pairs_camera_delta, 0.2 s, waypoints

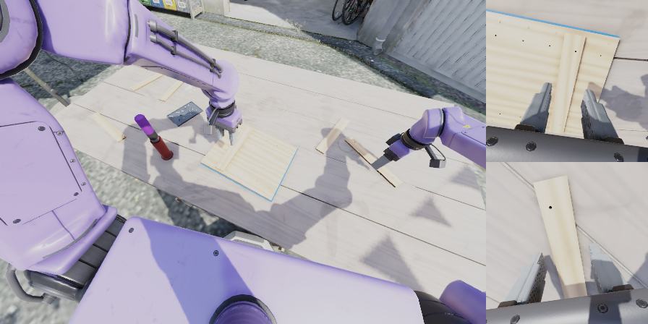R 532 0 619, 0 51 86, -89 40 -24, 58. L -54 -83 558, 1 51 86, -86 -43 26, 41. Base. Camera 1326, 0 -51 -86

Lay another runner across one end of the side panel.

R: position x=+0 y=+8 z=+14 rotation rx=+0.2 ry=+0.0 rz=-0.2 | L: position x=+0 y=+0 z=+0 | base forward=+0 left=+0 turn_left=+0.0
